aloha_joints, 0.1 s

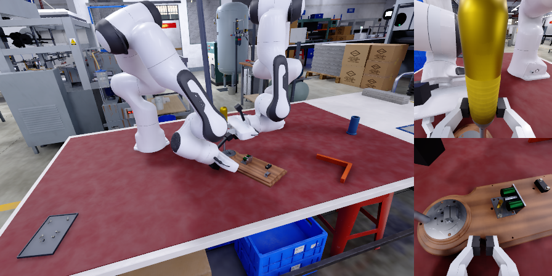R joints -9 35 38 140 87 34 14, 380 -43 30, -21 79 -57, 97 26 0, 7. L joints 41 21 -2 157 129 90 3, 287 -27 135, 0 -100 1, -100 0 0, 33. Camera 1099 -320 519, -87 22 -44, 28 96 -6
[0.718, 0.359, -0.039, 2.740, 2.254, 1.562, 0.047, 0.42, -0.154, 0.612, 0.666, 2.441, 1.512, 0.586, 0.245, 0.09]

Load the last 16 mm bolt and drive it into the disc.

[0.717, 0.368, -0.040, 2.737, 2.253, 1.570, 0.038, 0.00, -0.153, 0.614, 0.666, 2.440, 1.512, 0.585, 0.245, 0.11]
